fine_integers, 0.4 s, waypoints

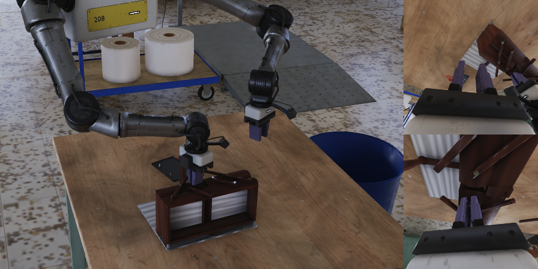R 468 36 180, -1 0 -100, 99 14 -1, 6. L 489 257 278, 0 0 -100, 28 -96 0, 26. Base. Camera 1778 -906 1174, -71 52 -46, 58 81 2
46815,3630,17964,-20516,-23678,13,613,48944,25744,27796,-31088,-4397,73,2588,0,0,0

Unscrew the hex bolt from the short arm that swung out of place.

46893,3649,17960,-22353,-22038,-97,3,48963,25784,27856,-31087,-4402,65,2588,6,16,4
